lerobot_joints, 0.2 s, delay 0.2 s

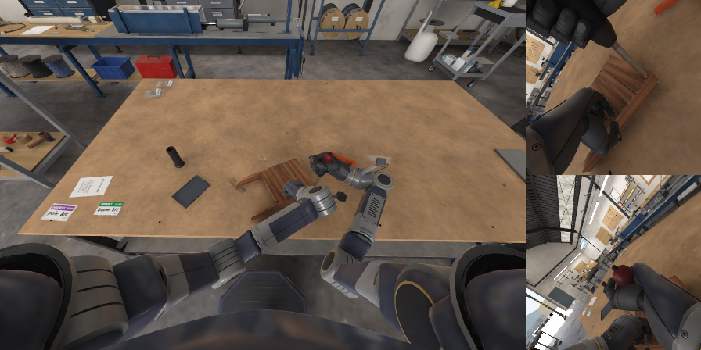R joints 7 19 27 75 83 -100 0, 470 -153 226, -23 97 0, 97 23 5, 0, tips 34 65 102, 20 39 66, 5 38 67, -10 33 62, -22 32 60. L joints -50 33 -11 65 -31 -91 62, 431 -122 60, -2 17 -99, -99 -14 0, 1, tips 18 -35 107, 19 -59 108, 6 -44 74, -10 -40 66, -22 -39 60. Torso joints 607. Base. Head 0 55. Camera 104 -1 698, 57 0 -82, 0 -100 0
{"right_j1.pos": 7.3, "right_j2.pos": 18.6, "right_j3.pos": 27.3, "right_j4.pos": 75.4, "right_j5.pos": 83.3, "right_j6.pos": -99.7, "right_j7.pos": -0.2, "right_grip.pos": 0, "right_thumb_x.pos": 34.5, "right_thumb_y.pos": 65.3, "right_thumb_z.pos": 101.7, "right_index_x.pos": 20.3, "right_index_y.pos": 39.4, "right_index_z.pos": 66.3, "right_middle_x.pos": 5.4, "right_middle_y.pos": 37.9, "right_middle_z.pos": 66.5, "right_ring_x.pos": -9.8, "right_ring_y.pos": 33.1, "right_ring_z.pos": 62.4, "right_little_x.pos": -22.0, "right_little_y.pos": 31.6, "right_little_z.pos": 59.8, "left_j1.pos": -50.1, "left_j2.pos": 33.1, "left_j3.pos": -11.4, "left_j4.pos": 65.4, "left_j5.pos": -31.5, "left_j6.pos": -91.1, "left_j7.pos": 62.5, "left_grip.pos": 1, "left_thumb_x.pos": 17.7, "left_thumb_y.pos": -35.3, "left_thumb_z.pos": 106.5, "left_index_x.pos": 18.6, "left_index_y.pos": -58.9, "left_index_z.pos": 107.7, "left_middle_x.pos": 6.3, "left_middle_y.pos": -43.9, "left_middle_z.pos": 74.2, "left_ring_x.pos": -9.6, "left_ring_y.pos": -40.2, "left_ring_z.pos": 66.0, "left_little_x.pos": -21.7, "left_little_y.pos": -38.8, "left_little_z.pos": 59.5, "t1.pos": 607.4, "forward.pos": 0.0, "left.pos": 0.0, "turn_left.pos": 0.0, "pan.pos": -0.1, "tilt.pos": 54.9}

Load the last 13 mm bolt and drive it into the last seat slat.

{"right_j1.pos": 7.2, "right_j2.pos": 18.4, "right_j3.pos": 27.3, "right_j4.pos": 74.8, "right_j5.pos": 83.3, "right_j6.pos": -99.6, "right_j7.pos": -0.7, "right_grip.pos": 0, "right_thumb_x.pos": 34.2, "right_thumb_y.pos": 67.0, "right_thumb_z.pos": 100.6, "right_index_x.pos": 21.1, "right_index_y.pos": 46.3, "right_index_z.pos": 56.6, "right_middle_x.pos": 5.2, "right_middle_y.pos": 44.0, "right_middle_z.pos": 57.5, "right_ring_x.pos": -11.1, "right_ring_y.pos": 41.3, "right_ring_z.pos": 54.6, "right_little_x.pos": -22.5, "right_little_y.pos": 41.8, "right_little_z.pos": 48.1, "left_j1.pos": -50.1, "left_j2.pos": 33.2, "left_j3.pos": -11.3, "left_j4.pos": 65.4, "left_j5.pos": -31.5, "left_j6.pos": -91.1, "left_j7.pos": 62.4, "left_grip.pos": 1, "left_thumb_x.pos": 17.7, "left_thumb_y.pos": -35.0, "left_thumb_z.pos": 106.2, "left_index_x.pos": 18.0, "left_index_y.pos": -58.0, "left_index_z.pos": 108.4, "left_middle_x.pos": 6.2, "left_middle_y.pos": -43.9, "left_middle_z.pos": 74.4, "left_ring_x.pos": -9.6, "left_ring_y.pos": -40.2, "left_ring_z.pos": 66.1, "left_little_x.pos": -21.5, "left_little_y.pos": -38.7, "left_little_z.pos": 59.5, "t1.pos": 607.1, "forward.pos": 0.1, "left.pos": 0.0, "turn_left.pos": 0.0, "pan.pos": -0.1, "tilt.pos": 54.9}
